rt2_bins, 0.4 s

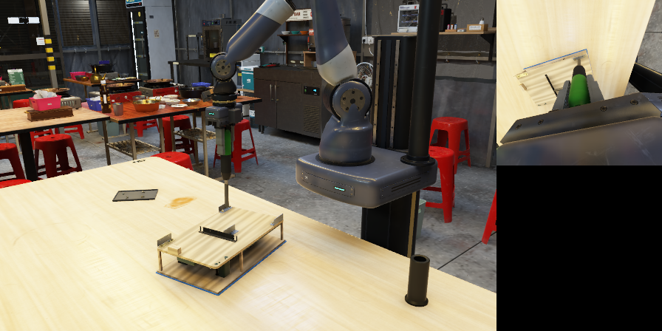R 333 -189 1014, 1 -1 -100, -94 -33 -1, 30. Base. Camera 1016 822 1332, -57 -77 -29, -79 61 -3

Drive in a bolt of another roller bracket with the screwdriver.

0 129 134 120 128 128 128 255 128 128 128
